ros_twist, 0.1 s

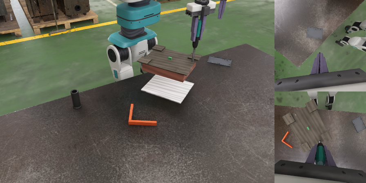R 584 -102 318, 0 0 -100, 27 96 0, 27. L 399 390 262, -1 1 -100, -76 -65 0, 2. Base. Camera 1230 -1032 802, -61 52 -59, 65 76 0

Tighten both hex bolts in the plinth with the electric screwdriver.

right_twist: {linear: {x: 0.002, y: 0.004, z: 0.000}, angular: {x: -0.01, y: 0.00, z: 0.71}}
right_gripper: {position: 0.017}
left_twist: {linear: {x: 0.000, y: 0.000, z: 0.000}, angular: {x: 0.00, y: 0.00, z: 0.00}}
left_gripper: {position: 0.000}
cmd_vel: {linear: {x: 0.000, y: 0.000}, angular: {z: 0.00}}
